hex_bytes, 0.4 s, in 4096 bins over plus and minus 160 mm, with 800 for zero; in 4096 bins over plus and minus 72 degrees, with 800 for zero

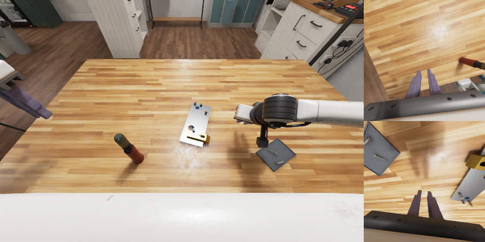R 272 446 314, 15 86 48, -95 -1 32, 20. L -442 299 238, 0 100 0, 99 0 -14, 20. Base. Head 0 55. Camera 531, 0 82 57, 100 0 0

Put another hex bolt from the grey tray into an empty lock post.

8D95F77C070977B685D83800800800800800800D76800800800800800
